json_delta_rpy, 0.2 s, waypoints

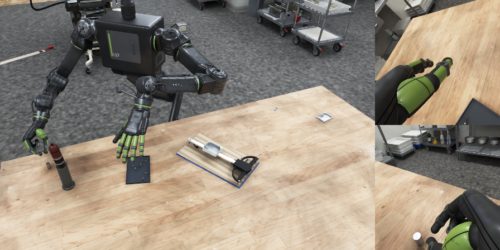R 603 -143 57, 35 61 -71, 87 -49 0, 1, tips 16 33 122, 18 54 122, 6 44 72, -10 40 64, -21 39 58. L 543 261 173, 0 0 -100, -100 0 0, 35, tips 69 -87 86, 32 -132 108, 6 -141 114, -21 -133 108, -47 -112 94. Base. Camera 1252 700 907, -75 -25 -62, -32 95 1

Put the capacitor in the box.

{"right": {"position": {"x": 0.0, "y": 0.0, "z": -0.6}, "rotation": {"roll": -0.1, "pitch": 0.0, "yaw": -0.1}, "grip": 0.13, "thumb": {"thumb_x": -1.5, "thumb_y": -7.8, "thumb_z": 2.3}, "index": {"index_x": -2.5, "index_y": 14.4, "index_z": 4.0}, "middle": {"middle_x": 0.0, "middle_y": 0.0, "middle_z": 1.7}, "ring": {"ring_x": 0.0, "ring_y": 0.0, "ring_z": 1.8}, "little": {"little_x": 0.1, "little_y": 0.0, "little_z": 1.6}}, "left": {"position": {"x": 0.0, "y": 0.1, "z": -0.1}, "thumb": {"thumb_x": -0.5, "thumb_y": 0.2, "thumb_z": 0.0}, "index": {"index_x": 0.0, "index_y": 0.6, "index_z": -0.4}, "little": {"little_x": -0.3, "little_y": -0.5, "little_z": 0.0}}}
